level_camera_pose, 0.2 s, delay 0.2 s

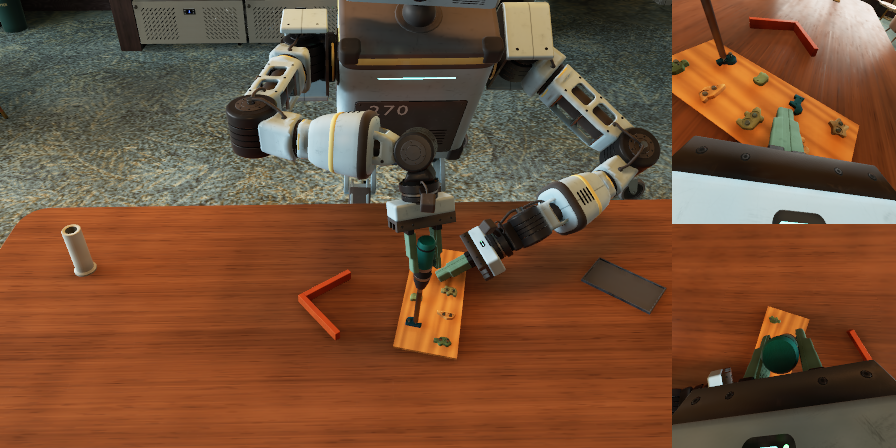R 159 710 769, 11 91 -40, -96 0 -28, 33. L 229 871 908, -85 50 -17, -19 1 98, 0. Base. Camera 893, 0 63 78, 100 0 0
R540677442511591460404500472033 L557718477415550483481501598000 B500500500

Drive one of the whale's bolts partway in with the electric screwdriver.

R541677442512591460404500472000 L558721477417553484481500598000
